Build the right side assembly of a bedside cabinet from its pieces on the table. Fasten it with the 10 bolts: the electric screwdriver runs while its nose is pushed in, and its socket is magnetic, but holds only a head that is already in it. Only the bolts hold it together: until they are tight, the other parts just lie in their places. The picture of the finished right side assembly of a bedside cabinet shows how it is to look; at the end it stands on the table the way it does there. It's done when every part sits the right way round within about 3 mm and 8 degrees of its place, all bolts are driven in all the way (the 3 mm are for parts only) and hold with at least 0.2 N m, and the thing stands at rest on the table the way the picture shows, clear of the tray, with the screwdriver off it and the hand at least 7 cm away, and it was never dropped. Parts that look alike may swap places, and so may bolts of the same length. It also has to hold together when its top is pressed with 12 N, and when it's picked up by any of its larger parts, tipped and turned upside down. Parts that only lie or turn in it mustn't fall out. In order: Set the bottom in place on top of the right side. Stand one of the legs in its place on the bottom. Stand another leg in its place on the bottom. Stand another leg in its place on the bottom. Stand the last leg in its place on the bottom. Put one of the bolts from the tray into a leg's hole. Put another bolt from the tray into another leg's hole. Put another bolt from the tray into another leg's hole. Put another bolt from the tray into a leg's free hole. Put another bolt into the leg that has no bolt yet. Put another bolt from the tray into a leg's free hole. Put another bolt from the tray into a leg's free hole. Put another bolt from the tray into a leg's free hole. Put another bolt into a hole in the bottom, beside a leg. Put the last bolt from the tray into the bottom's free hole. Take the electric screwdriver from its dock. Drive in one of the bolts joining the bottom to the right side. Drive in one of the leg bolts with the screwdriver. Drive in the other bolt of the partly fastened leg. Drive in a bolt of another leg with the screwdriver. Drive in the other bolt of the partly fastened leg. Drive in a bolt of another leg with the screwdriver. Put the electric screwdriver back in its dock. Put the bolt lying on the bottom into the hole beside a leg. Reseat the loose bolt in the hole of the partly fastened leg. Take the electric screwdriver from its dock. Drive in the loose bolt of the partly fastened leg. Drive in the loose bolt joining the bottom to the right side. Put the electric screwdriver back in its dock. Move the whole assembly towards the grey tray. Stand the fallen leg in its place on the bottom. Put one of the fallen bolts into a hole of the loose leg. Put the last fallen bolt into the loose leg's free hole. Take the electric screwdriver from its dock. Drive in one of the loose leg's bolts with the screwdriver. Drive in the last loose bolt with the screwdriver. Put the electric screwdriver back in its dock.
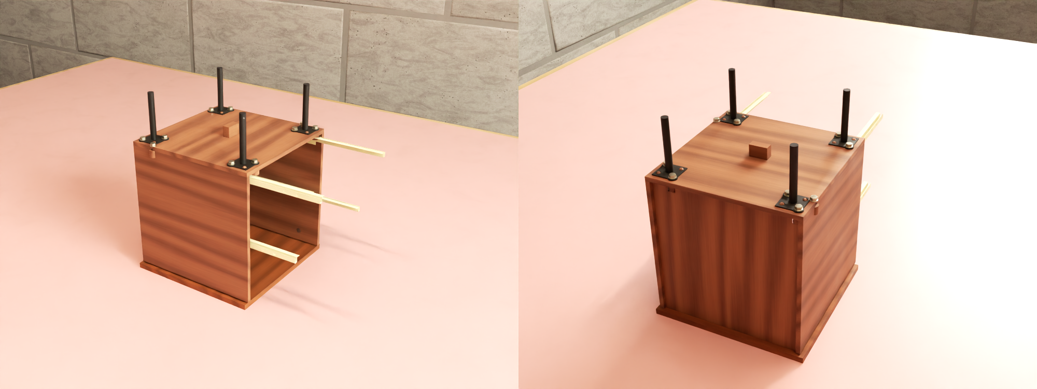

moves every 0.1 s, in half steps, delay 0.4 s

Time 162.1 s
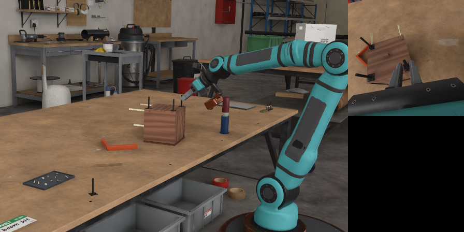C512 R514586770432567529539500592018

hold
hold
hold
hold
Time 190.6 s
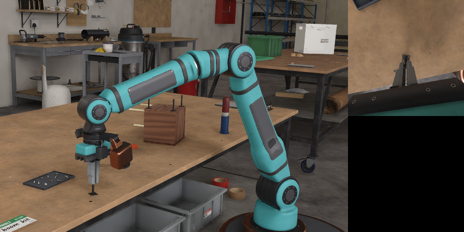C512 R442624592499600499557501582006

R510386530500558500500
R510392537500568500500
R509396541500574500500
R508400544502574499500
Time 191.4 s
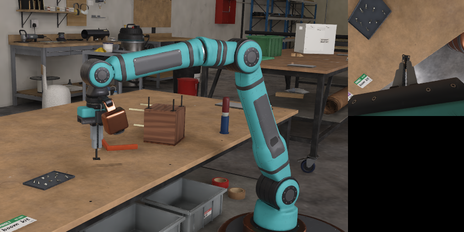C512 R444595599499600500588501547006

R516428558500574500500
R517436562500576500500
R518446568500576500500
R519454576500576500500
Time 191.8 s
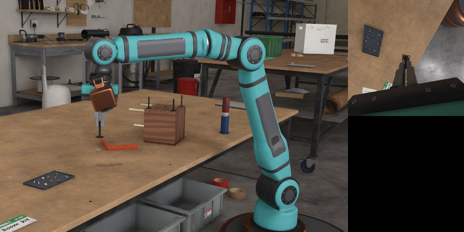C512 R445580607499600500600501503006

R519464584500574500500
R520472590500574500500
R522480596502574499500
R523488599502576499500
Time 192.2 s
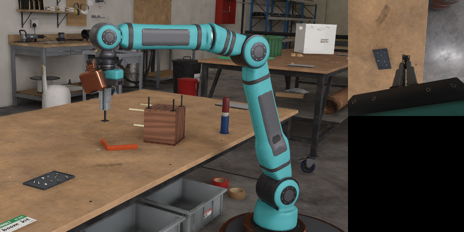C512 R448569617500600500591500459006

R523492601502576499500
R525498601502576501500
R525498601502574501500
R527500600502574501500
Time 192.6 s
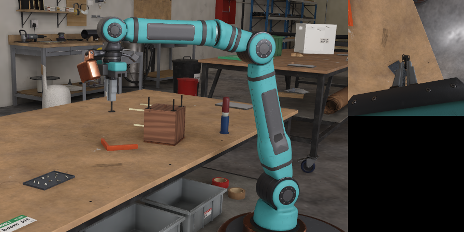C512 R451565633500600500564500423006

R526496605500576500500
R527494607500576500500
R527492607500576500500
R527492607502574499500
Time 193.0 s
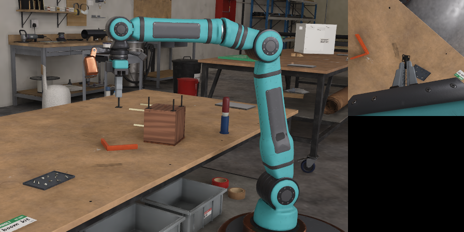C512 R455565650500600500523500403006

R525494607502574499500
R523496608502574499500
R523498608502574499500
R524496605502576501500
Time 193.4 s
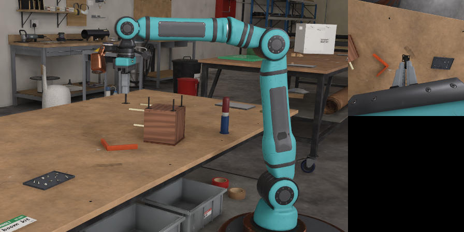C512 R459565669500600499477499403006

R526498603502576499500
R525498601502576499500
R525498601502574499500
R526498603502574499500
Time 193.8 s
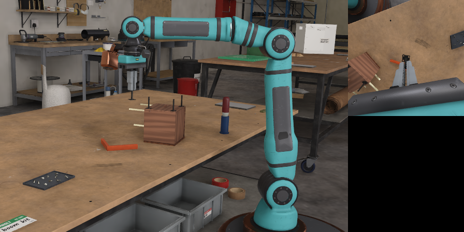C512 R463564687500600499437499422006

R526496603502574499500
R524496603502574499500
R524496603502576499500
R528496604502576499500
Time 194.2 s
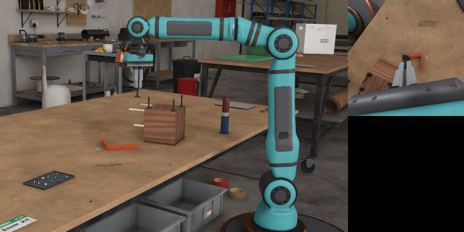C512 R467564705500600499409499459006

R529498606502576499500
R529498606502574499500
R527500607502574499500
R527498607502574499500
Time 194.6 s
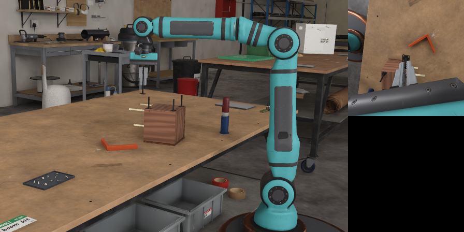C512 R472564722500600499400500503006

R526498605502576499500
R524502603502576499500
R523510601502576499500
R523518601502574499500
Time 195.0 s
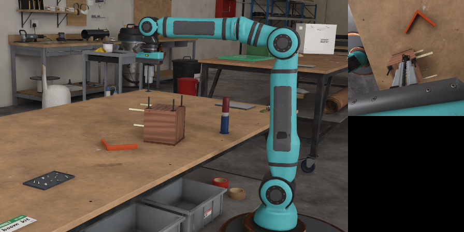C512 R476565740499600499412500547006

R523528599502574499500
R522540598500574500500
R522554587500570500500
R518562574500560500500
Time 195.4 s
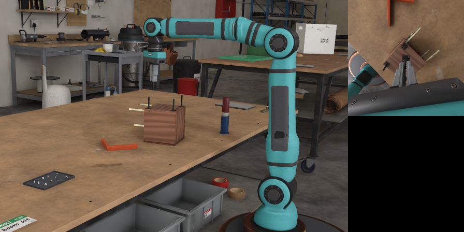C512 R481566758499600500442500581006

R513564548502540499500
R507558525502522499500
R505540509
hold
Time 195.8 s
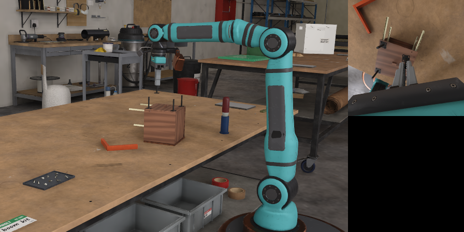C512 R484573775499600499482500598006

hold
hold
hold
hold
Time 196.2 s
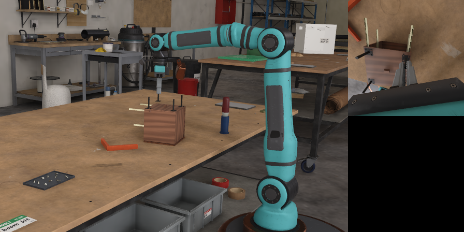C512 R486583780499600500496500600006

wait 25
R502502499
R500506500
R500508500499500498500
R500508500
R499506498
R499506498
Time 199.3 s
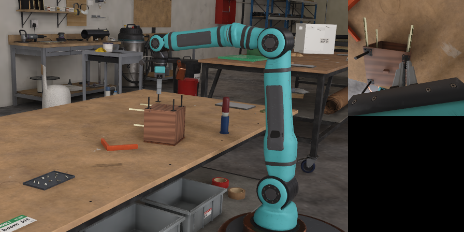C512 R486583780499600500496500600006

R500504500
R500506500
R502506499
R502498499
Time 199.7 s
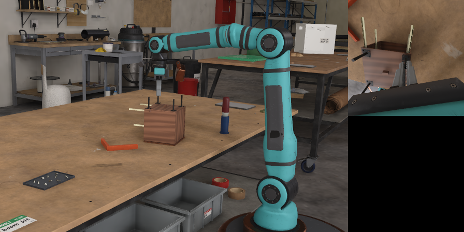C512 R485585780500600500496500600006

hold
hold
hold
hold
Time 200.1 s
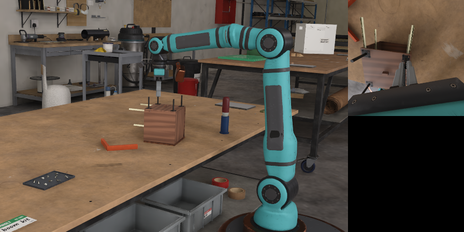C512 R485586780500600500496500600006

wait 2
R500496500500500500514
R500498500500500500513
hold
R501498498
R501494498
R501480498
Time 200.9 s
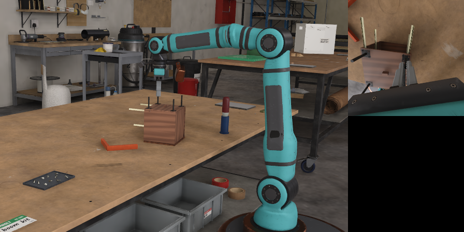C512 R485586780500600500496500600009

R502466499
R502458499
R502460499
R502474499
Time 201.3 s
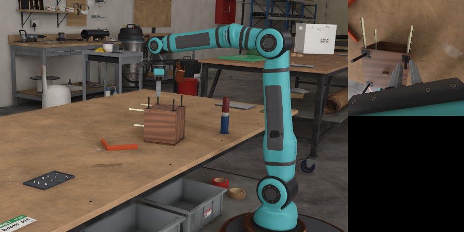C512 R485586780500600500496500600019

hold
hold
hold
hold
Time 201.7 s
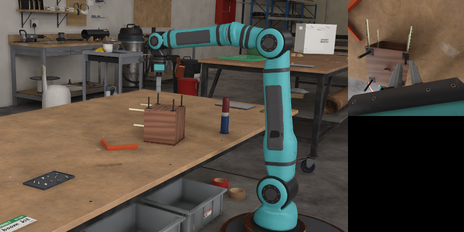C512 R485580780500600500496500600019

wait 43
R500484500
R498460501
R498438501501500502500
R500428500
R501440502
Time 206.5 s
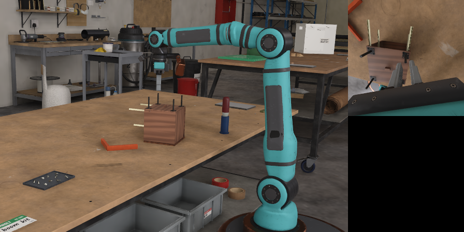C512 R485579780500600500496500600019

R502464501
hold
R502496499
hold
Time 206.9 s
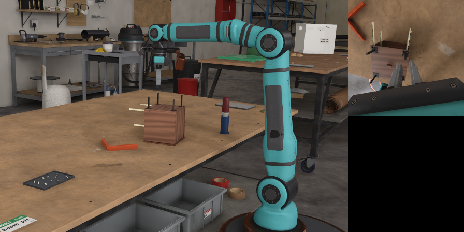C512 R485570780499600500496500600019

hold
B500501500
B500506500
B500515500
B500526500
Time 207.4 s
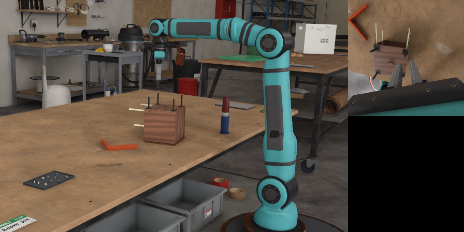C512 R485566781499600500496500600019

B501536500
B501545500
B501554500
B501561501
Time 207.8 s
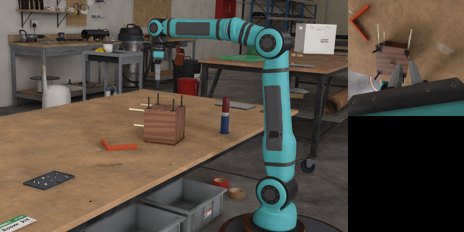C512 R483566778499600500496500600019

B501567501
B501572501
B501575500
B501576500
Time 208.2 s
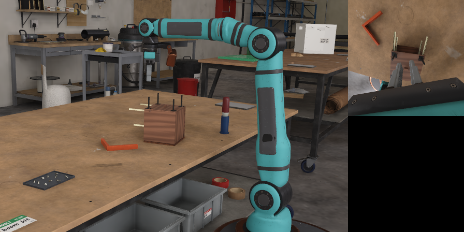C512 R473566762499600500496500600019

B501575500
B501573501
B501569501
B501564501
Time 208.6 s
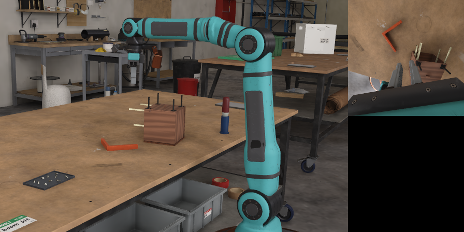C512 R457566738499600500495500600019

B501558500
B501550500
B501540500
B501530500
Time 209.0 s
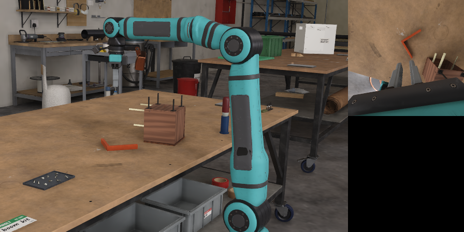C512 R442566714499600500495500600019

B500520500
B500510500
hold
hold
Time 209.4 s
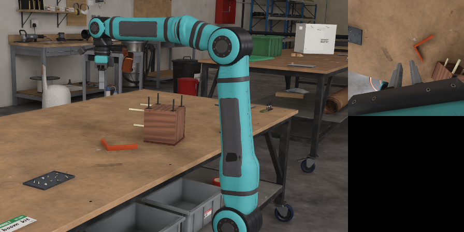C512 R431566698499600500495500600019

hold
hold
hold
hold
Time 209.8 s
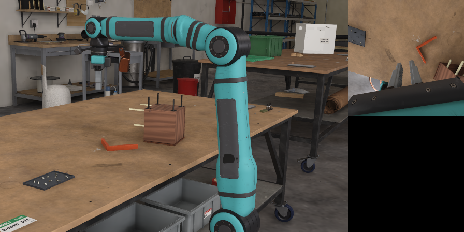C512 R430566695499600500495500600019

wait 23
R500500494500496500540
R494510479500484500540
R486522456500468500540
R479536431500450500540
R474546414500436500540
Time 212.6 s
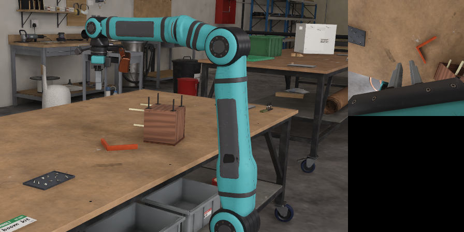C512 R430566695499600500495500600020

R469550403500430500527
R467552401500428500500
R467550401500428500500
R470550405501428502500
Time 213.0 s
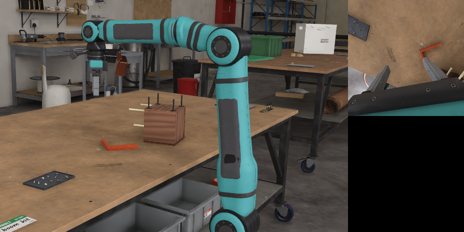C512 R427571687500600500475500597095

R476550405499428502500
R479552406498428501500
R479552406498428501500
R475554407500428500500
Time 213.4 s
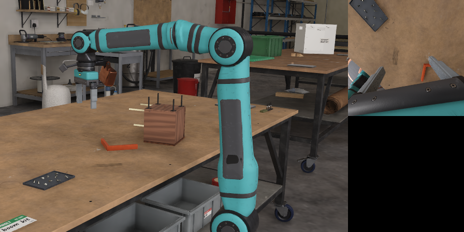C512 R421580670500600500436500577110

R470552406499428502500
R470552406498428501500
R469552409498428501500
R469552409500428500500
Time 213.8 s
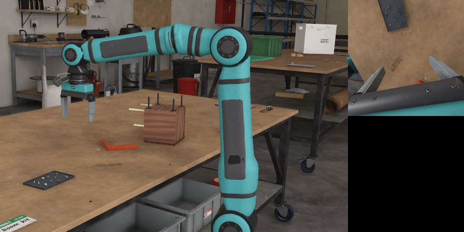C512 R416589654500600500410500543110

R469554407501428502500
R469552403499428502500
R471554402498430501500
R473550408498434501500
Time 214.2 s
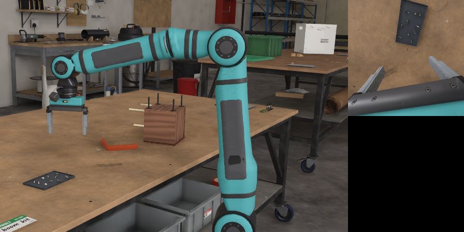C512 R410599638500600500400500500110

R476540426498446501500
R482526449498462501500
R491512474498480501500
hold
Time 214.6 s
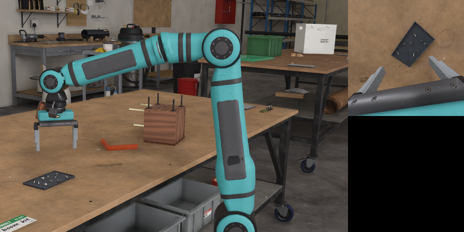C512 R405609621500600501409500458110

hold
hold
R502496501
hold
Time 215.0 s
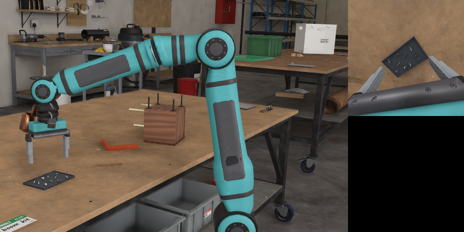C512 R401614613500600501421501439110

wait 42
R502498499503500503460
R499498488511496511460
R498500476521490523460
R495510468534482534460
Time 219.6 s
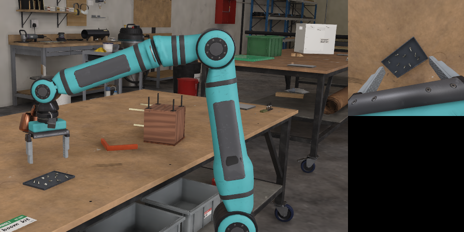C512 R401614613500600500421500439110

R494520471542478540460
R495528481542480538460
R495528491533486530460
R499520498519492518460
